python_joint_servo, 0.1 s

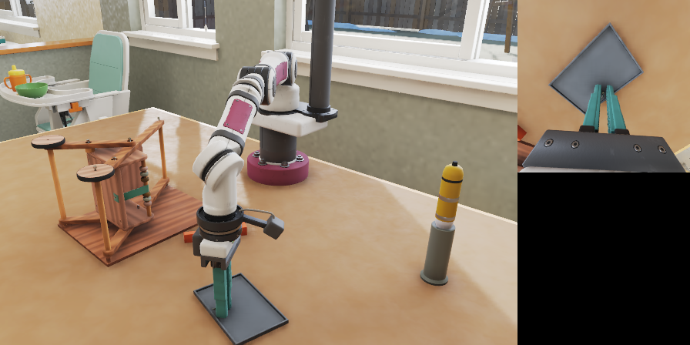R joints -33 80 27 -25 86 67, 487 315 775, 1 1 -100, 86 51 1, 10. Camera 865 758 1261, -66 -64 -40, -69 72 0
arm.servo_j([-0.574, 1.400, 0.468, -0.434, 1.500, 1.176])
arm.gripper.move(0.010)

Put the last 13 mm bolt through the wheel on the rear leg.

arm.gripper.move(0.000)
